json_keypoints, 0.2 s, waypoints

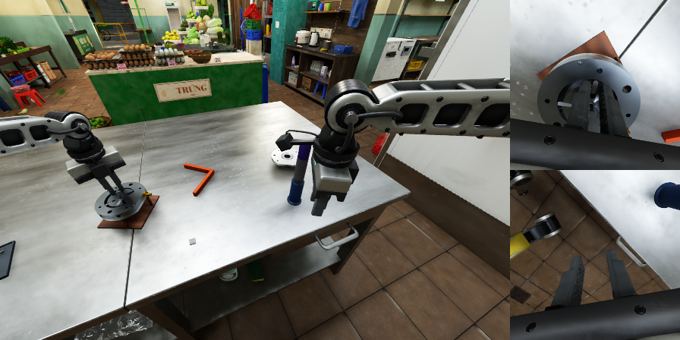R 379 -131 172, 0 -1 -100, 98 -17 0, 28. L 510 418 82, 1 -2 -100, 70 -72 2, 13. Base. Head 0 40. Camera 125 0 479, 77 0 -64, 0 -100 0
{"right": {"points": [379.4, -130.5, 292.4, 355.2, -127.0, 172.4, 402.6, -135.3, 172.3]}, "left": {"points": [508.0, 420.4, 201.6, 521.0, 406.1, 82.0, 498.3, 429.5, 81.2]}, "base": [0.0, 0.0, 0.000], "head": [0.002, 0.699]}

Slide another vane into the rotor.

{"left": {"points": [507.8, 420.7, 202.0, 523.3, 403.7, 82.6, 495.7, 432.2, 81.5]}}
